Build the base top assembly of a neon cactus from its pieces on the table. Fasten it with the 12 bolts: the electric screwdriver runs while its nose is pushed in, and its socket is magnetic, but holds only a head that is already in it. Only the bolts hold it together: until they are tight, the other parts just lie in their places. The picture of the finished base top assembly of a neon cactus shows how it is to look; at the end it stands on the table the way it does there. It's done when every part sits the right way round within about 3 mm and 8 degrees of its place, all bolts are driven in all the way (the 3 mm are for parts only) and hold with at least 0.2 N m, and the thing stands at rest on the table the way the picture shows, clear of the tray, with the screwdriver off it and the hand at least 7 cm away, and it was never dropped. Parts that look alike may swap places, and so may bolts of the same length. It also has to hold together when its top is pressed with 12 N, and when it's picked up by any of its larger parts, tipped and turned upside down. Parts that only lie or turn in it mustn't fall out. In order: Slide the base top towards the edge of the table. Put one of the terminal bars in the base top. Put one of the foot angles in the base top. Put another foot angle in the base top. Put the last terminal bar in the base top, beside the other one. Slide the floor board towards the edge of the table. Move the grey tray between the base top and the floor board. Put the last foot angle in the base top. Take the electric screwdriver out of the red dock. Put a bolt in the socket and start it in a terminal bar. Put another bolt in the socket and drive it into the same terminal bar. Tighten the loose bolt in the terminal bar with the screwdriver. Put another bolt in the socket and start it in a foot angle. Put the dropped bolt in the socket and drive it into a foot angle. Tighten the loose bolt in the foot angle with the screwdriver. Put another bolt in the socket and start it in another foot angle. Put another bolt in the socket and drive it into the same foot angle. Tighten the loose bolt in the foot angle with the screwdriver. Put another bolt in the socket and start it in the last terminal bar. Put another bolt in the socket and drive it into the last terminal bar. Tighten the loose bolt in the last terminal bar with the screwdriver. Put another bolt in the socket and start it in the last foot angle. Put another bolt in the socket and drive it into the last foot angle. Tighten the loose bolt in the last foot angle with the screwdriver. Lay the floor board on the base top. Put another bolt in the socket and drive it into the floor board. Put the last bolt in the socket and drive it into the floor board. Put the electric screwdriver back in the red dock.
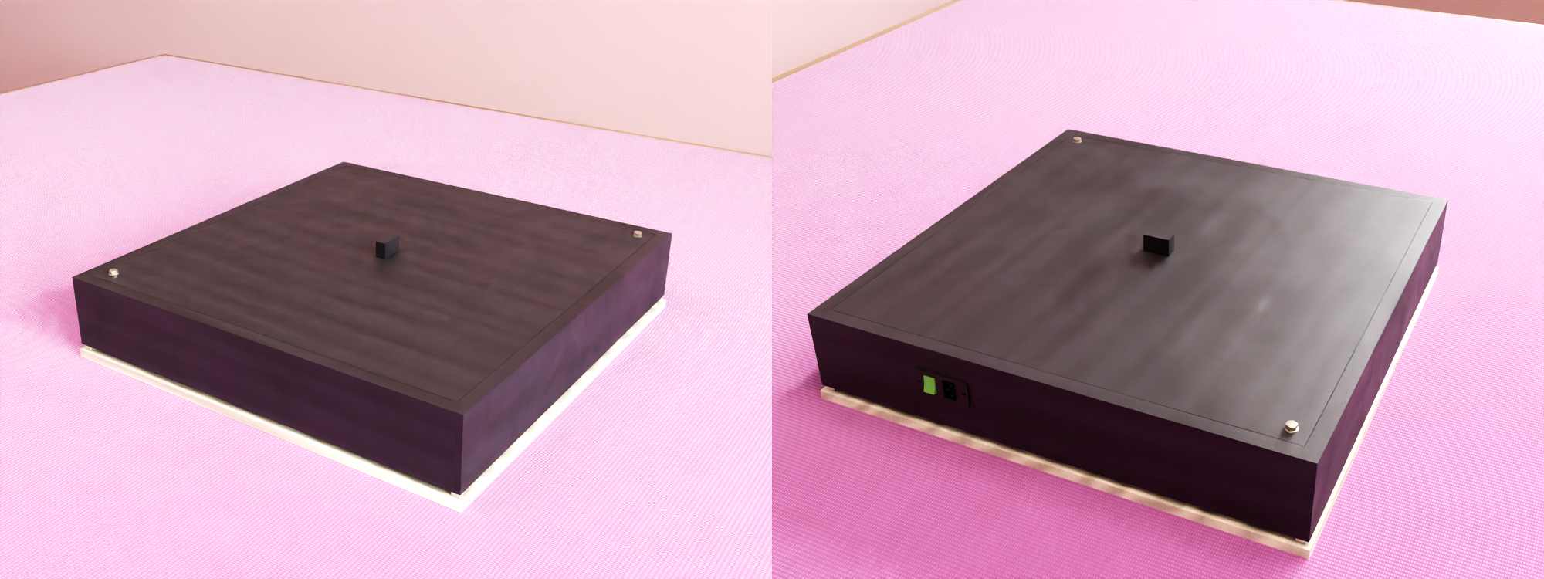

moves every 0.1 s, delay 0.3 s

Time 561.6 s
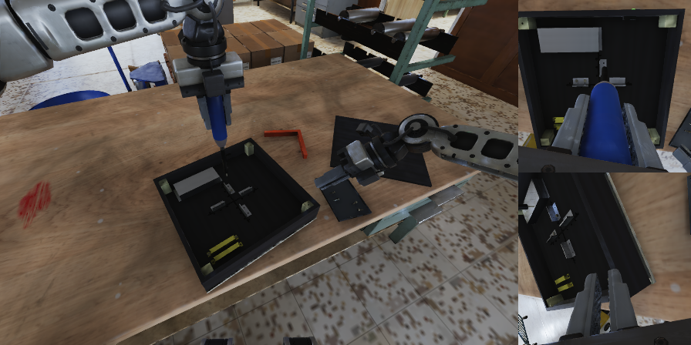C548 R537605334435576501576565506010e614547276 L478575349500600500594500533031e420525306 E499548

R515503504484526485500 L501500500
R516503505485527484500e494485510
R515503505487528484500
R513504504489528485500
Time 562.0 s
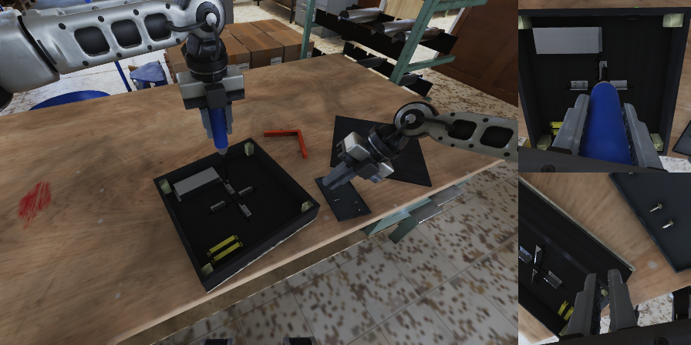C548 R543607336454589501582543463010e612542280 L478577349500600500594500533031e419526306 E499548

R511507502490529485500
R509509502492529485500
R506511501494529485500
R504513500496530485500
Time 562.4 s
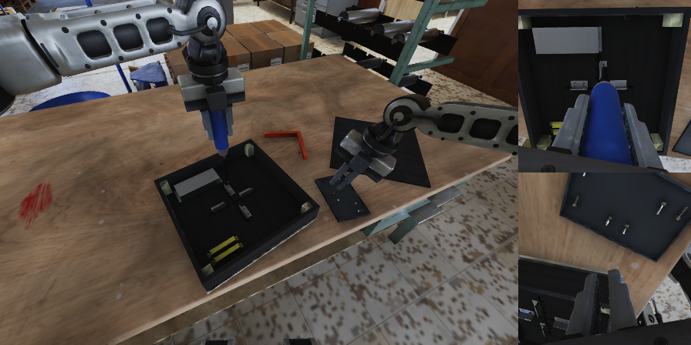C548 R549610337475597501565517426010e609538284 L478578349500600500594500533031e419526306 E499548

R503518500497527486500
R503524500498521489500e485504513
R502526500499513494500
R501522501500506497500
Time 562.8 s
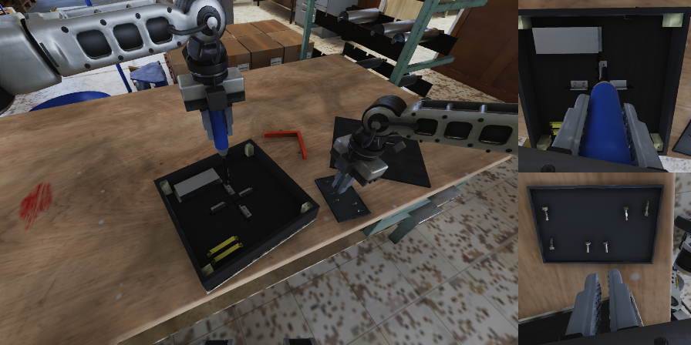C548 R551617338496600500533502405010e604538290 L478578349500600500594500533031e419526307 E499548

R501515500
R500507499
hold
hold
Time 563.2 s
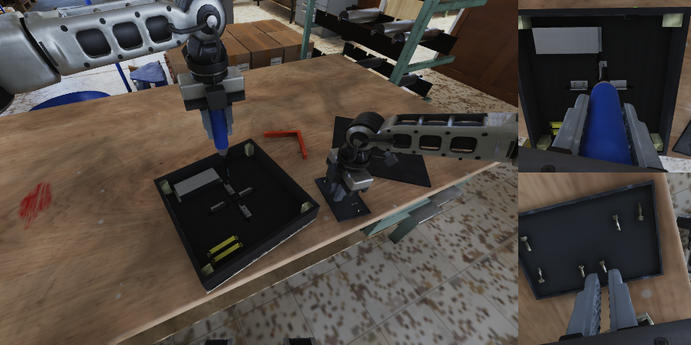C548 R551624338500600500524500403010e600541293 L478578349500600500594500533031e419526306 E499548

hold
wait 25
R500501500 L500501499
R500503501 L499503499
R499505501 L499507499
